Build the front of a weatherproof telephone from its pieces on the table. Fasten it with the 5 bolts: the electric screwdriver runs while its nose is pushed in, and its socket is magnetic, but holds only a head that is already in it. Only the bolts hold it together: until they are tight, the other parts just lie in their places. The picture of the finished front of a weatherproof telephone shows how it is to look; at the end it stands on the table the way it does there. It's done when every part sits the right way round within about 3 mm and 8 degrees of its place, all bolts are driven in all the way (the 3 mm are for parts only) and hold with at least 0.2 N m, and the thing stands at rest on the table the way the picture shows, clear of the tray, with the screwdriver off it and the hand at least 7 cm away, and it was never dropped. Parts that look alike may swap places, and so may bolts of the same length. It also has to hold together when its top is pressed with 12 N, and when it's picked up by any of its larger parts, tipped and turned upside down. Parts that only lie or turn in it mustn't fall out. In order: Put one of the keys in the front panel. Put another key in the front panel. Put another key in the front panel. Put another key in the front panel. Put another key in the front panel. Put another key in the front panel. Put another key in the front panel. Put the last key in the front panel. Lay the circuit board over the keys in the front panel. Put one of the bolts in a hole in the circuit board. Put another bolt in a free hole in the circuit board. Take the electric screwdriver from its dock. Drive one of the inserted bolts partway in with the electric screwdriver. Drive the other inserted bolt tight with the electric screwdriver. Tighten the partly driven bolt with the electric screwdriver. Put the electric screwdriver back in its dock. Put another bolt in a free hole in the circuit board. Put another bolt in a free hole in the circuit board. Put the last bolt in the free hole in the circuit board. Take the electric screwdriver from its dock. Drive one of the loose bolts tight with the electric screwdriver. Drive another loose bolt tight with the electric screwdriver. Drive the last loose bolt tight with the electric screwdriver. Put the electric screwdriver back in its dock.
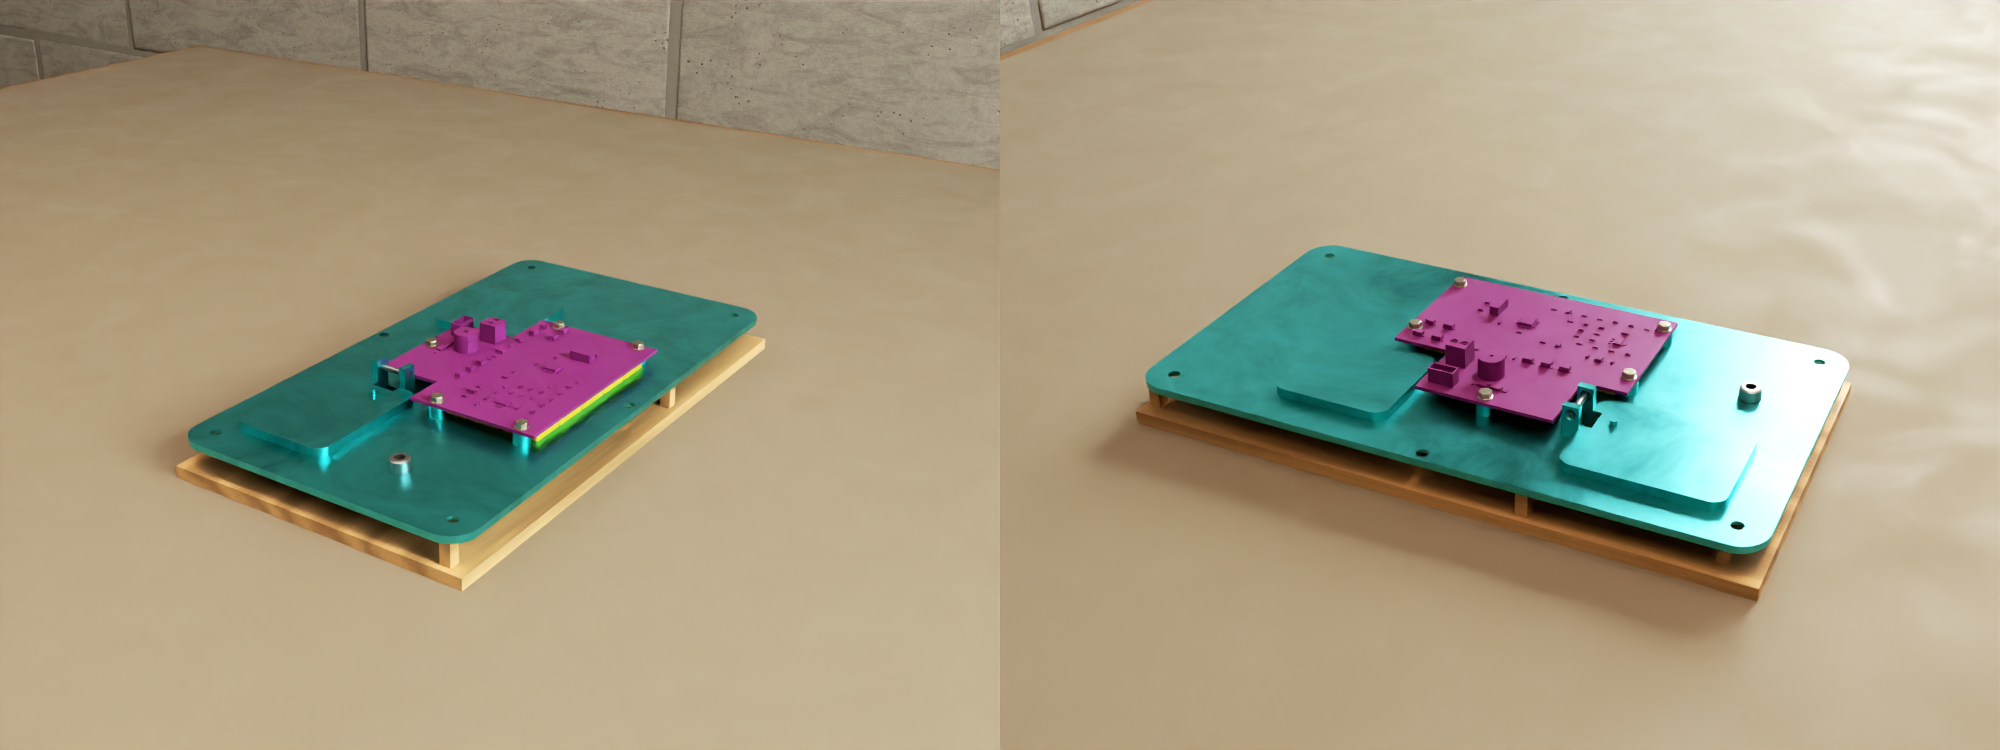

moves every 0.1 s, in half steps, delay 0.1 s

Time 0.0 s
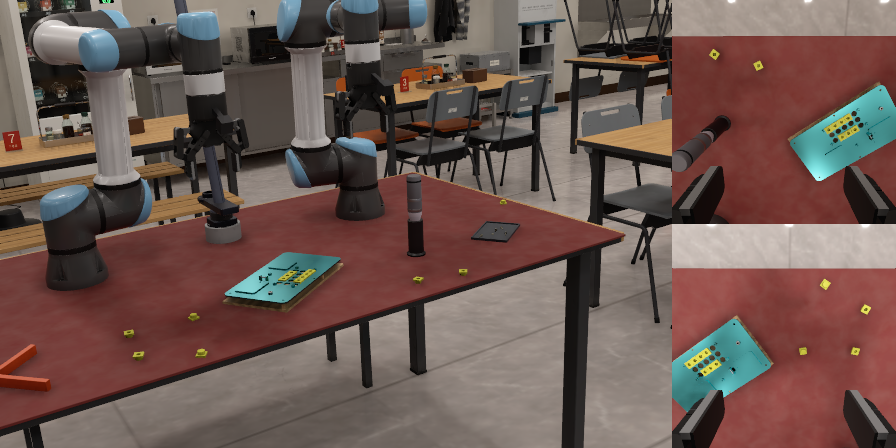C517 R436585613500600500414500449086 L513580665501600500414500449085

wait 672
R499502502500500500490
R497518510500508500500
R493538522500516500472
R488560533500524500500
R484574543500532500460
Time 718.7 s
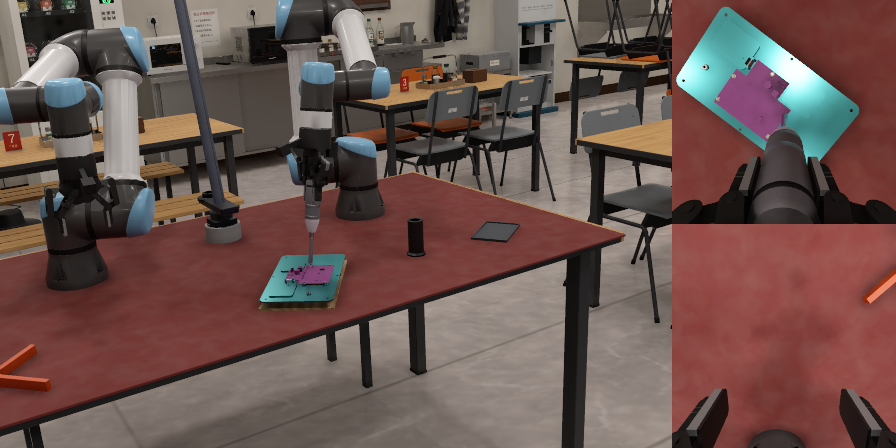C517 R365612624499600500414499449081 L480617680489598486449506586036

L500502497501500498500
L496502495
L495500494504500495500
L491500491506500495500
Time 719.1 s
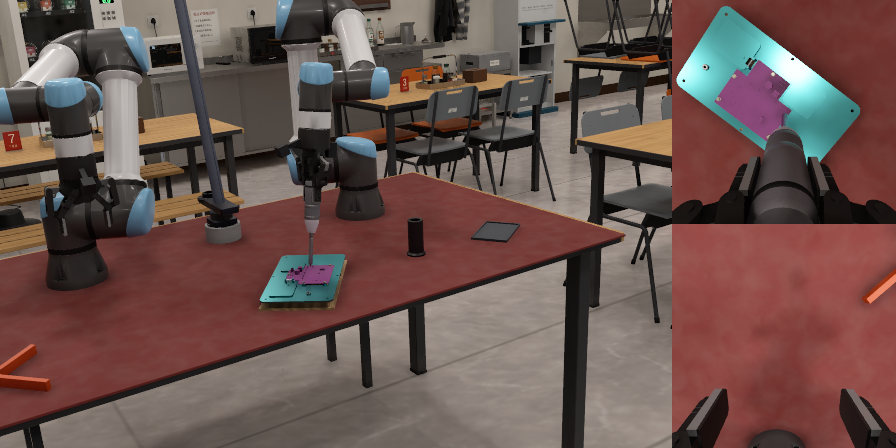C517 R365612624499600500414499449081 L479618680490599487449506586036

L490498490508500493500
L488496489508500493500
L488496489508500493500
L491496489508500493500
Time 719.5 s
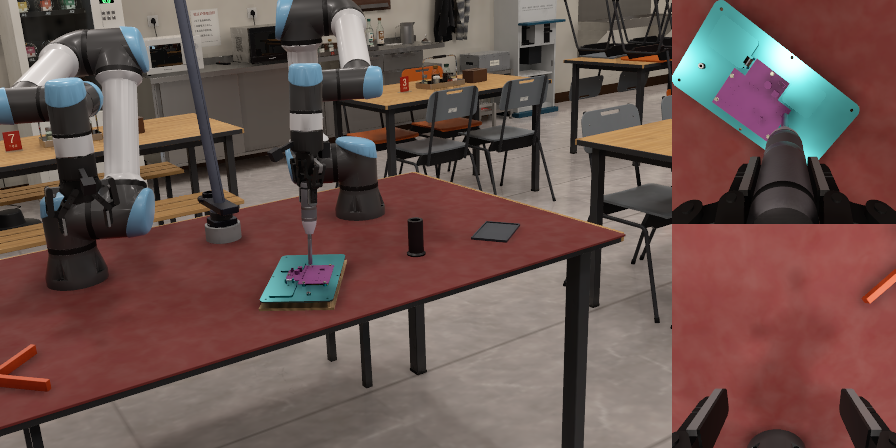C517 R365612624499600500414499449081 L477618678496600493449504586036

L490496490508500493500
L491498491505500494500
L495498494502500497500
L498498496
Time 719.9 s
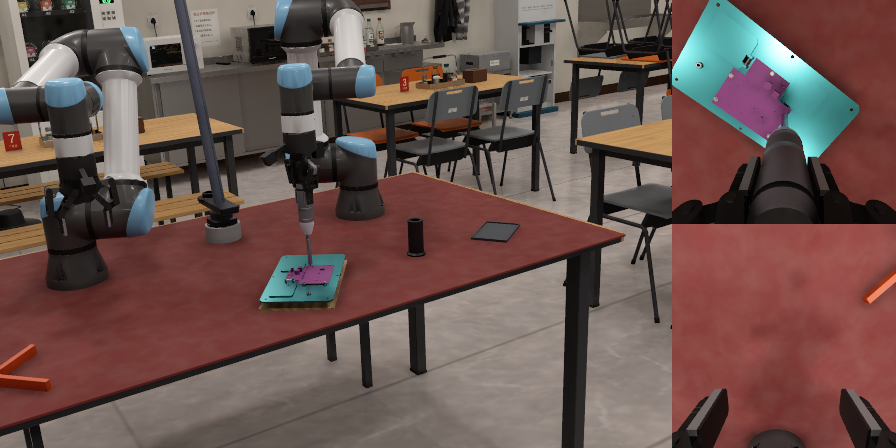C517 R365612624499600500414499449081 L475617675501600497449502586036

hold
L500500500
hold
hold
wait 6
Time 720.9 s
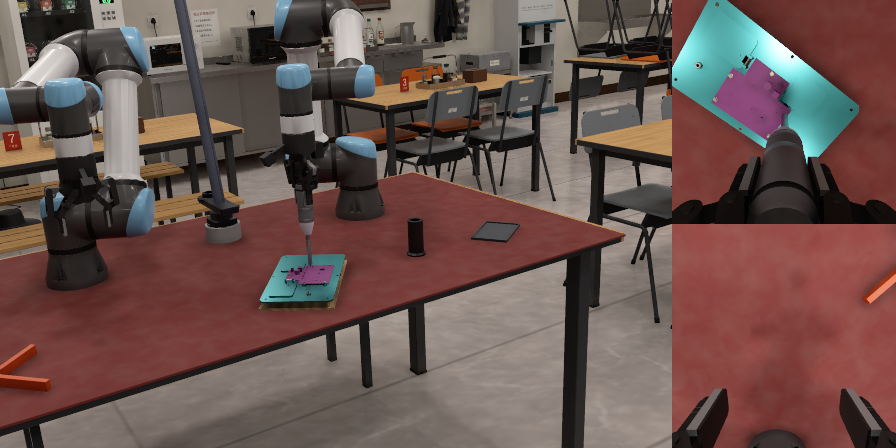C517 R365612624499600500414499449081 L475617675501600498449502586036

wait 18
L500500500
hold
L500502500
L500506500
hold
L500508500
hold
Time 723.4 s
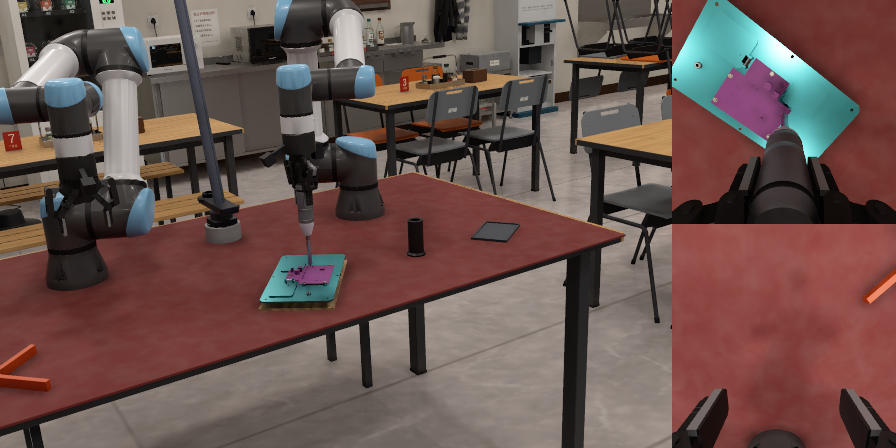C517 R365612624499600500414499449081 L475618675501600498449502586036

L500508500
hold
hold
hold
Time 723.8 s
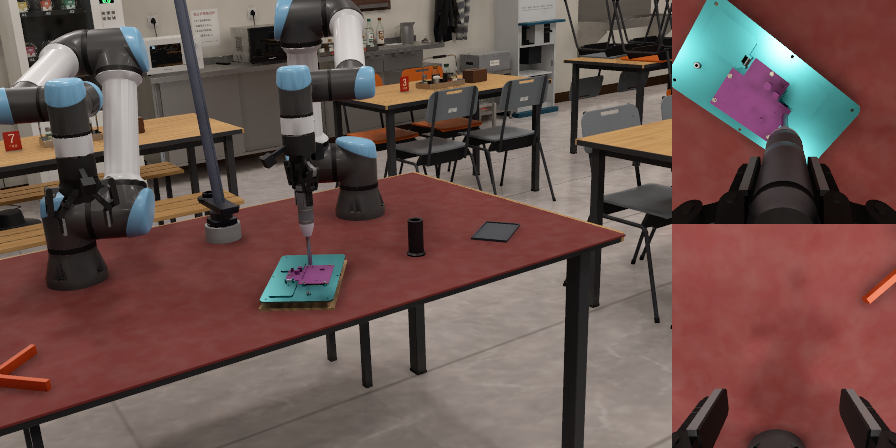C517 R365612624499600500414499449081 L475618675501600498449502586036

hold
L502508501
hold
hold
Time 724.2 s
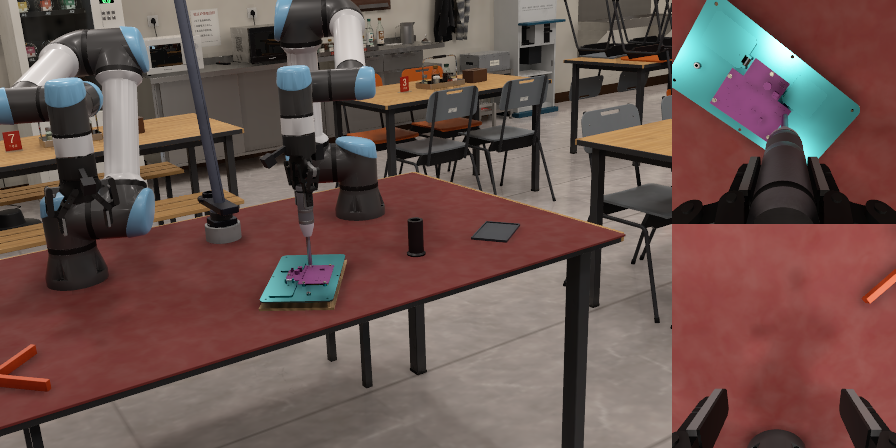C517 R365612624499600500414499449081 L475618675500600498449502586036

hold
hold
hold
L500508500
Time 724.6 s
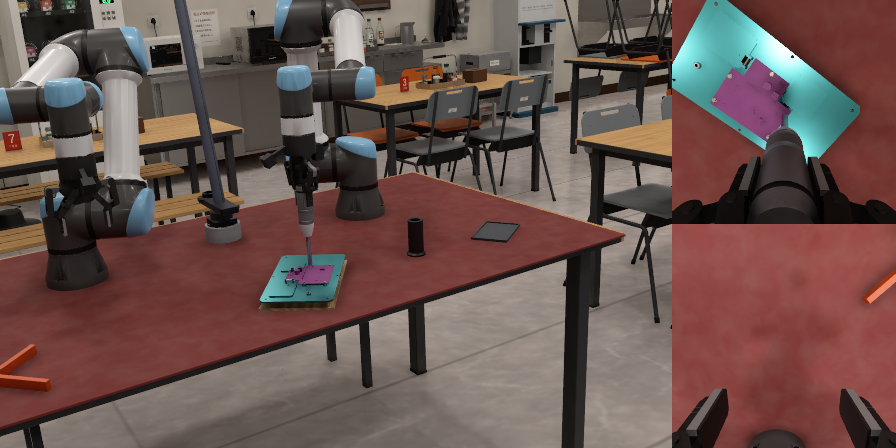C517 R365612624499600500414499449081 L475619675500600498449502586036

hold
hold
hold
hold
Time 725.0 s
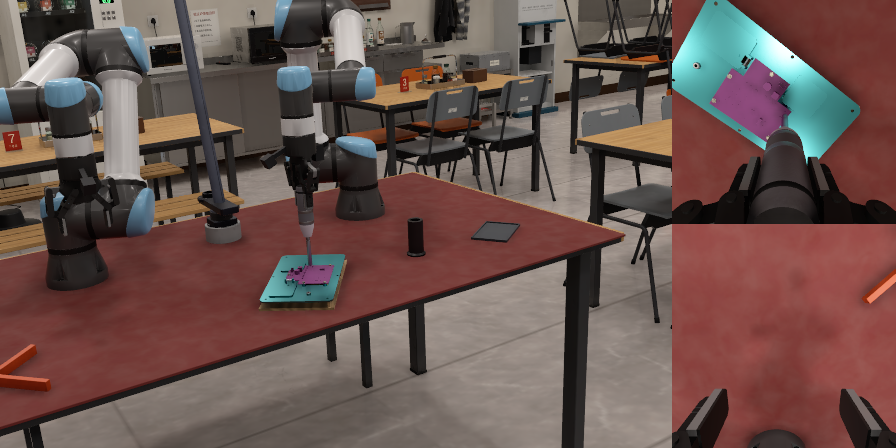C517 R365612624499600500414499449081 L475619675500600498449502586036

L499508502
L502508501
hold
hold
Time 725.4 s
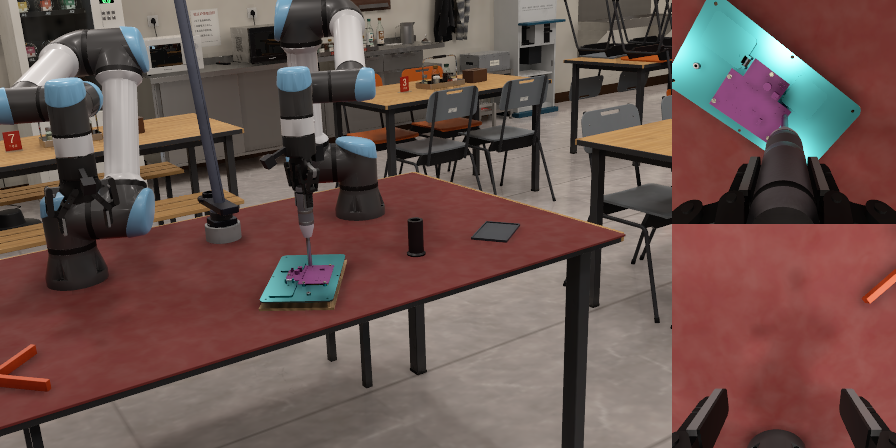C517 R365612624499600500414499449081 L475619675500600498449502586036

hold
hold
L500508500
hold
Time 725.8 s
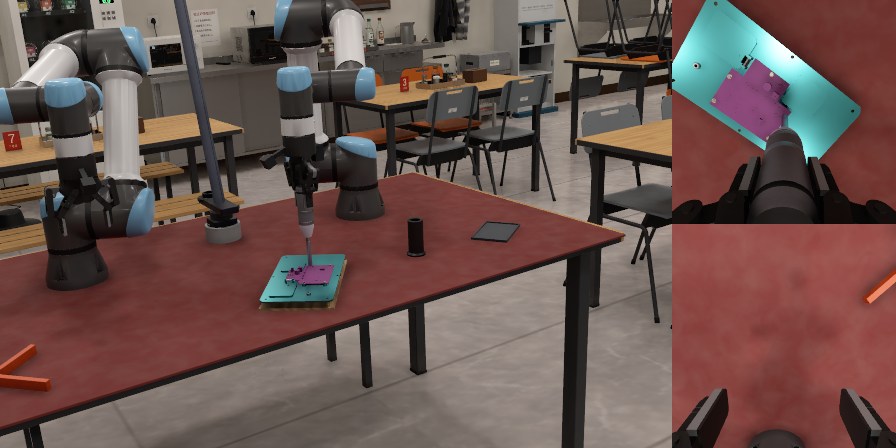C517 R365612624499600500414499449081 L475619675500600498449502586036

hold
hold
hold
hold
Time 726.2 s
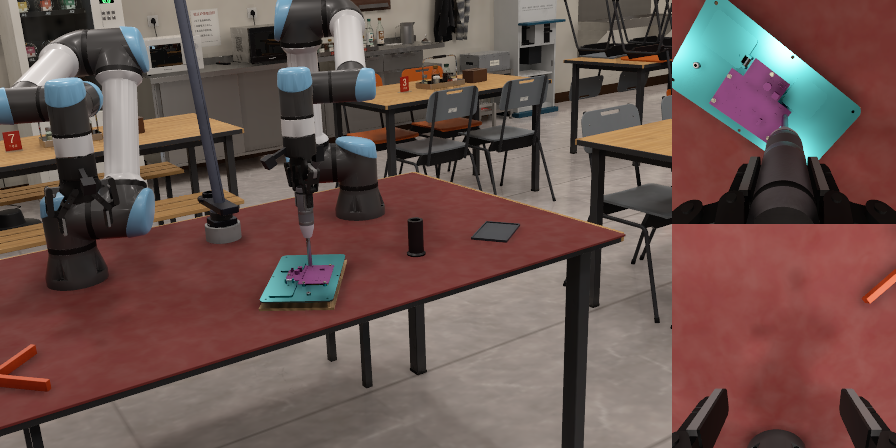C517 R365612624499600500414499449081 L475619675500600498449502586036

hold
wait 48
L502492501
L506468502
L525454511
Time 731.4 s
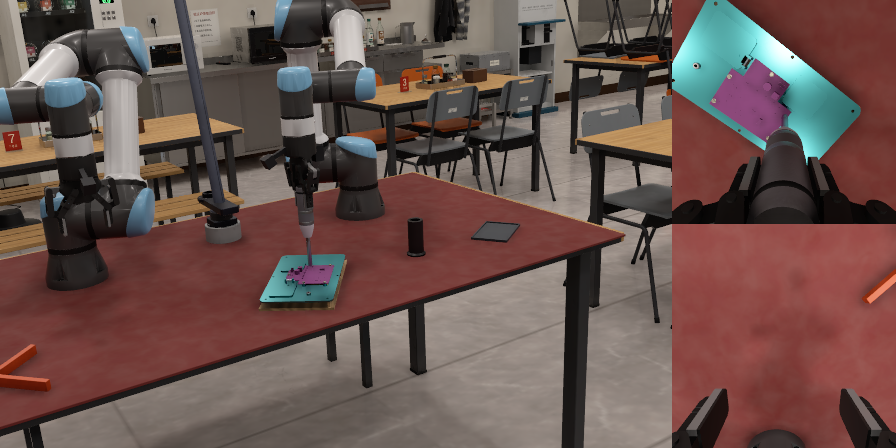C517 R365612624499600500414499449081 L475618675500600498449502586036

L556450526
L582454537
L593458543
L595460542
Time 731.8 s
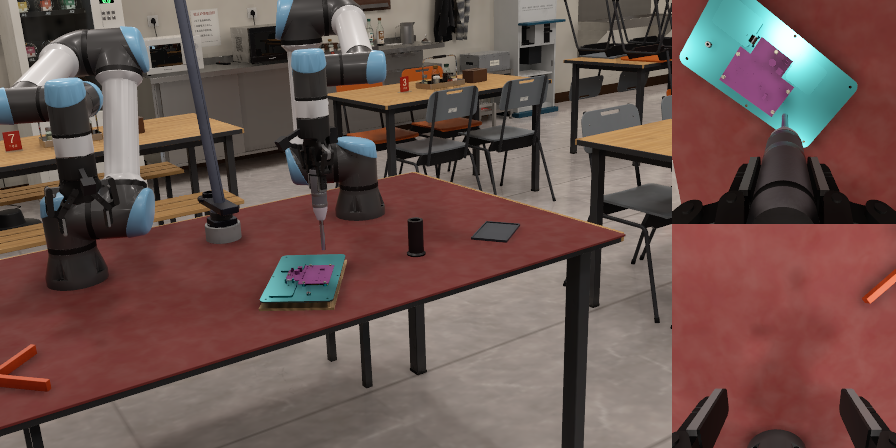C517 R365612624499600500414499449081 L486609680500600497449502586036

L594460541
L594462541
L595460542
L596462541
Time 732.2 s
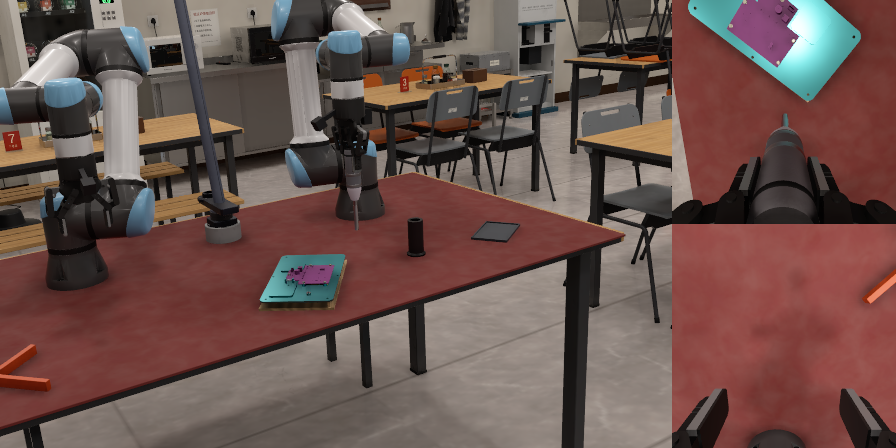C517 R365612624499600500414499449081 L507601690500600497449502586036

L599460540
L593462538
L589464538
L577482534
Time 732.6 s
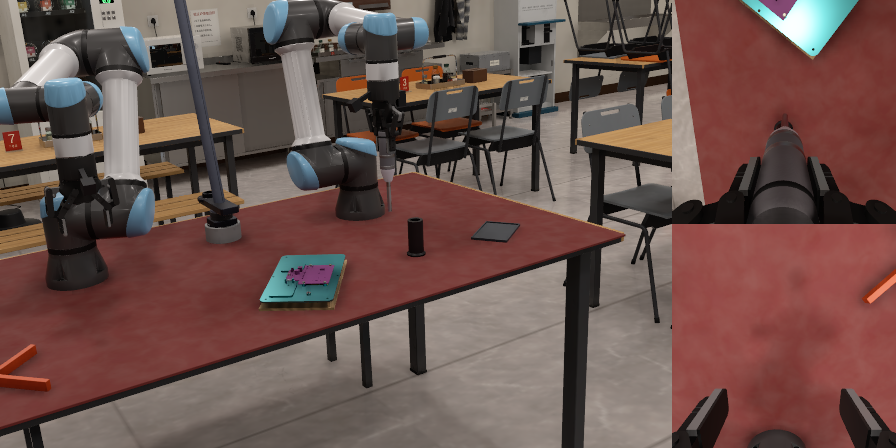C517 R365612624499600500414499449081 L527593698500600497449502586036

L554510525
L533534516
L512548507
L502554501
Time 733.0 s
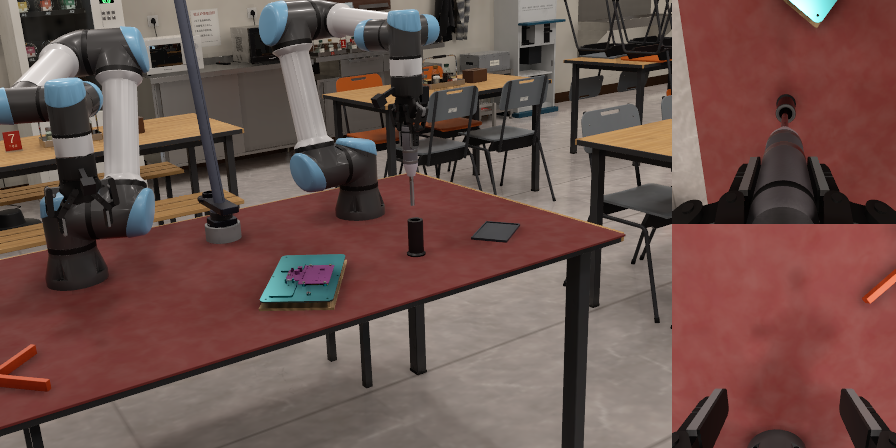C517 R365612624499600500414499449081 L540595704500600498449502586036

L500558500
L502558501
L501556498
L501552498
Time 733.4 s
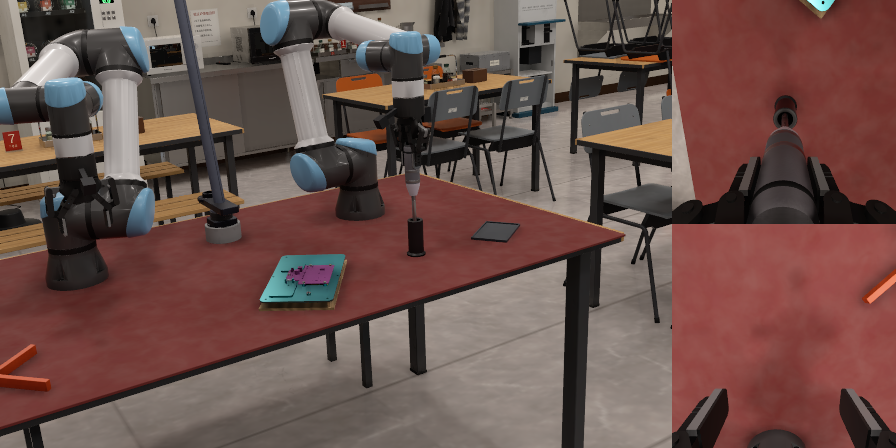C517 R365612624499600500414499449081 L541607705501600498449502586036

L501546498
L500536500
L500524500
L500512500
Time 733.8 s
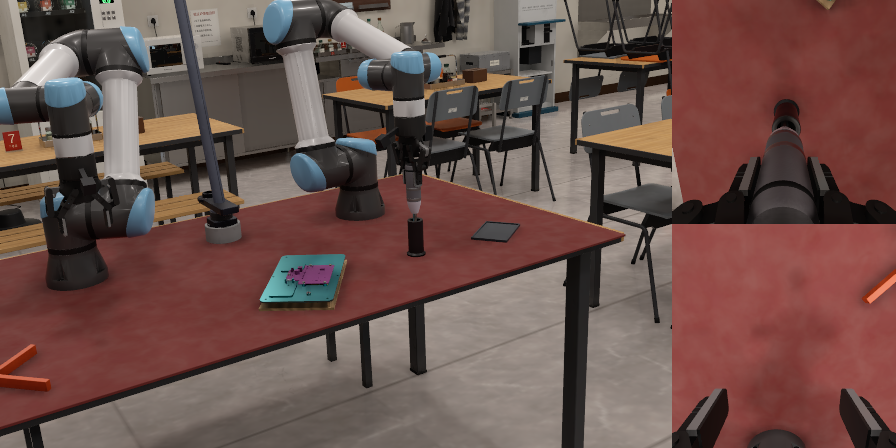C517 R365612624499600500414499449081 L541618704501600498449502586036

L500504500
hold
hold
hold
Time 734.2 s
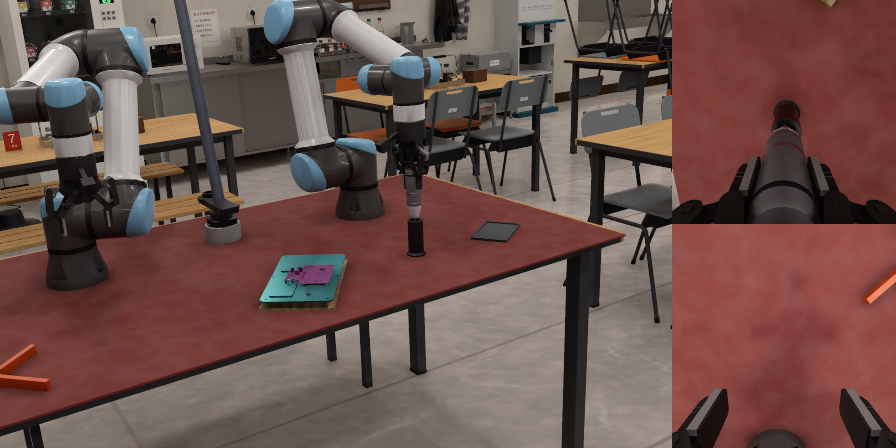C517 R365612624499600500414499449081 L541620704501600498449502586036

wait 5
L499500502
L500504503
L500506503
L500506500
L500506500
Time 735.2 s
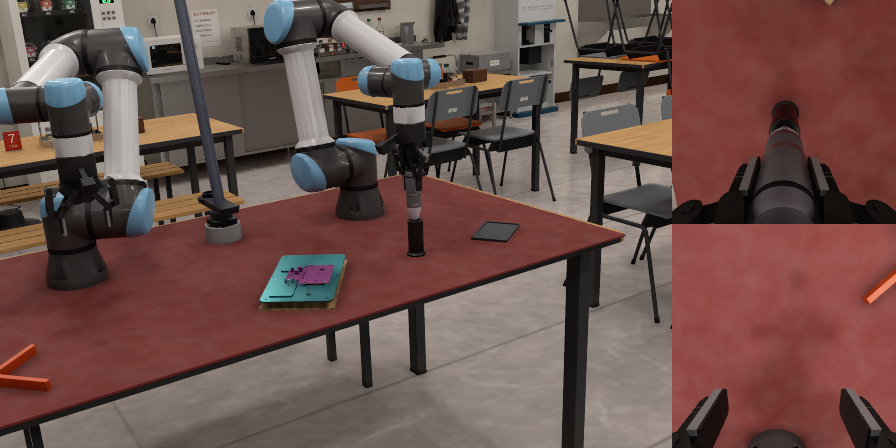C517 R365612624499600500414499449081 L541621705501600498449502586036

L500506500
L500506500
L500508500
L500508500
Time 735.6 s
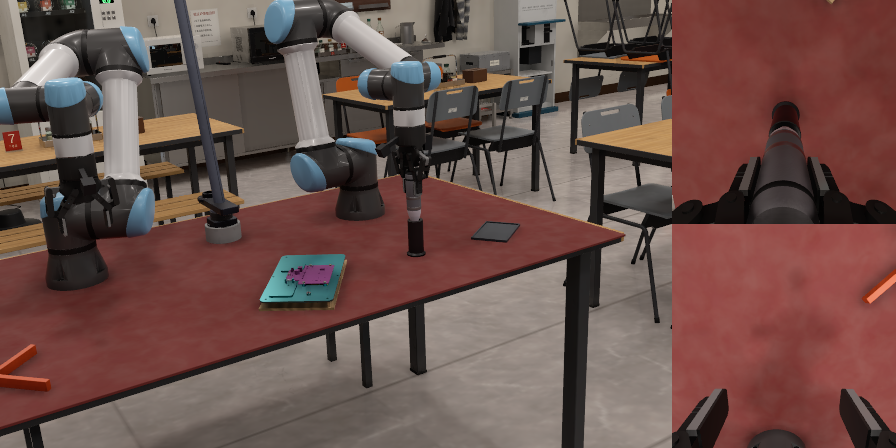C517 R365612624499600500414499449081 L541623705501600498449502586036

L498508499
L500498500500500500500
hold
L500496500
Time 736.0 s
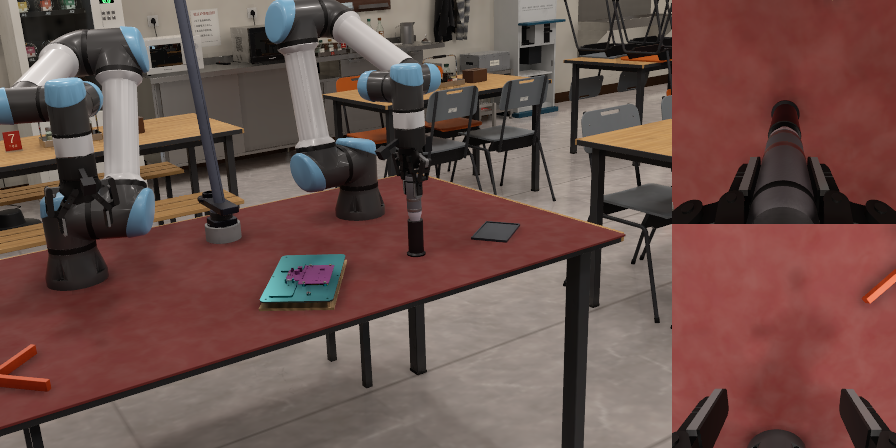C517 R365612624499600500414499449081 L541624705502600499449502586036

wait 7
L500500500500500500526
hold
hold
hold
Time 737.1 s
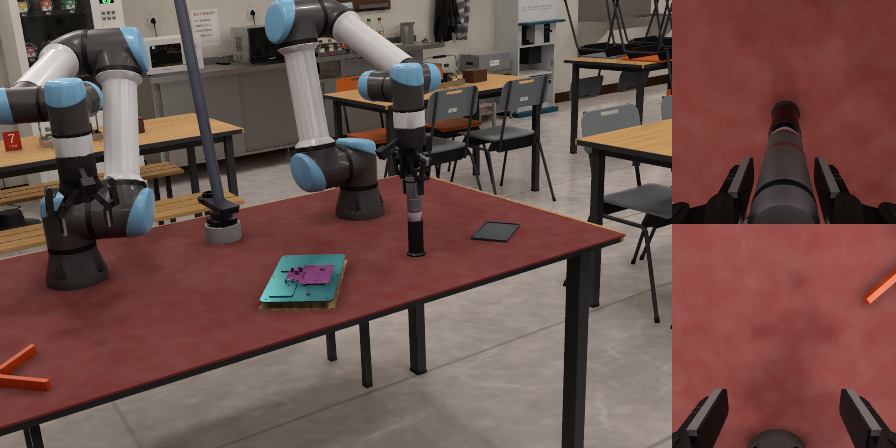C517 R365612624499600500414499449081 L541624705501600498449502586062

L500498500
L500486500
L500470500
L500452500
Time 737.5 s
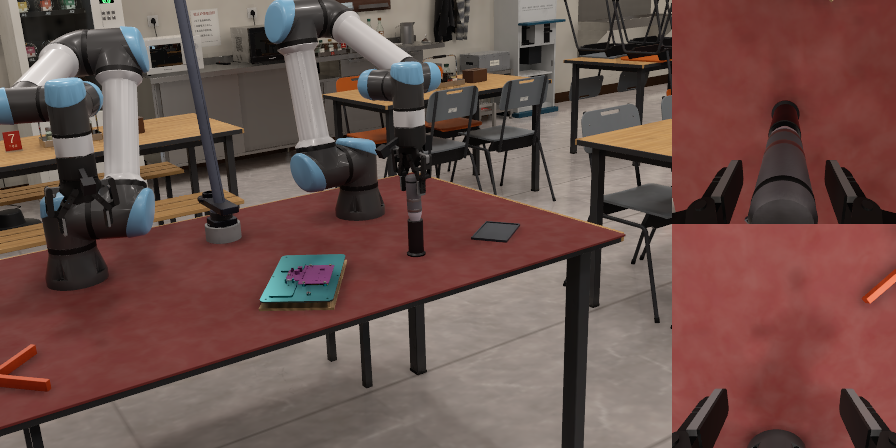C517 R365612624499600500414499449081 L541623705501600498449502586062

L502436501
L502432501
L500436500
L498448499
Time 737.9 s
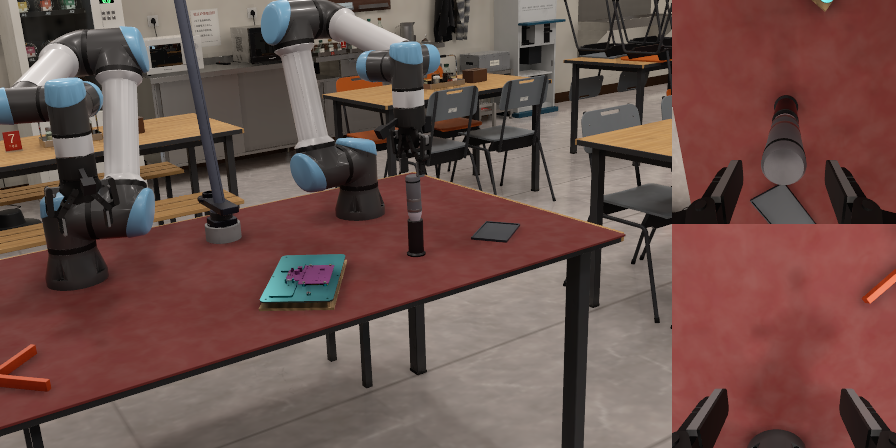C517 R365612624499600500414499449081 L541610705502600498449503586062

L500460497
L501472498
L500476500
L500484500
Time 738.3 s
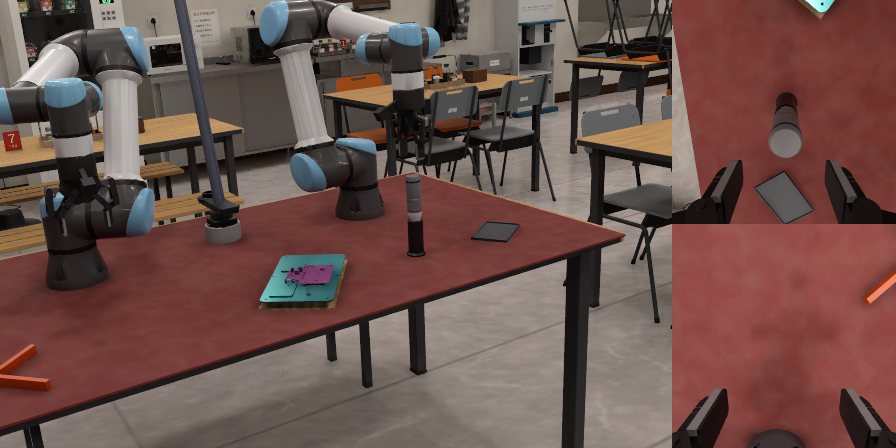C517 R365612624499600500414499449081 L541600705502600498449502586062

L500488500
L502494501
hold
hold
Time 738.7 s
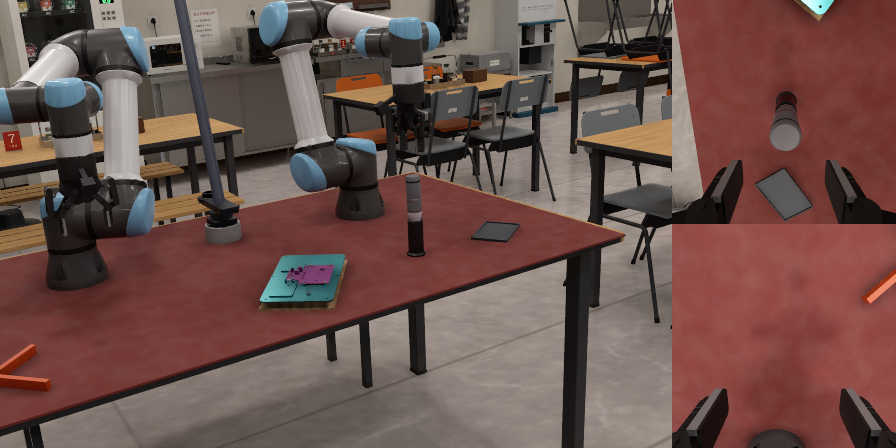C517 R365612624499600500414499449081 L541598705501600498449502586062

hold
hold
hold
hold
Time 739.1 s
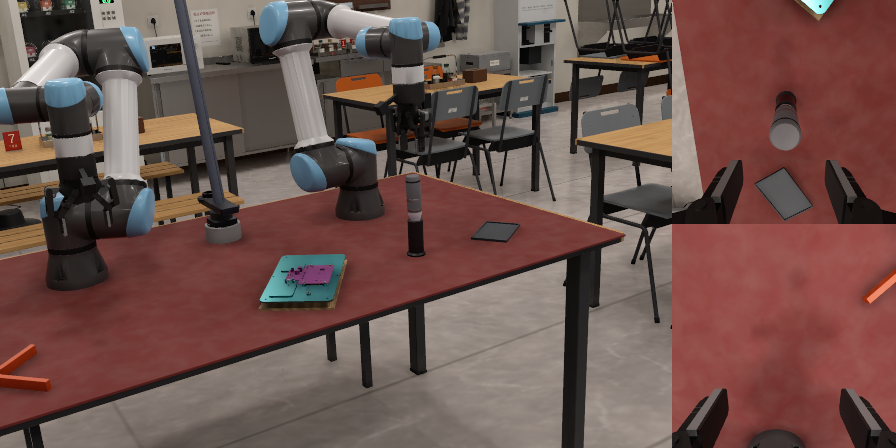C517 R365612624499600500414499449081 L541598705501600498449502586062

hold
hold
hold
hold
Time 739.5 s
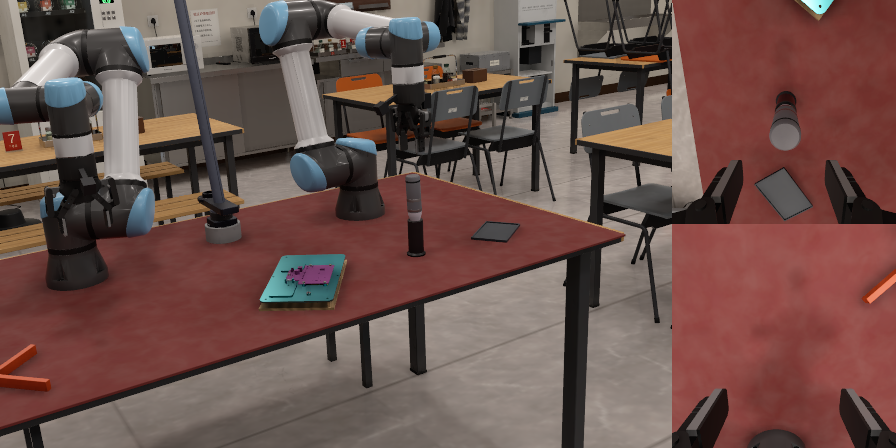C517 R365612624499600500414499449081 L541598705501600499449502586062

done
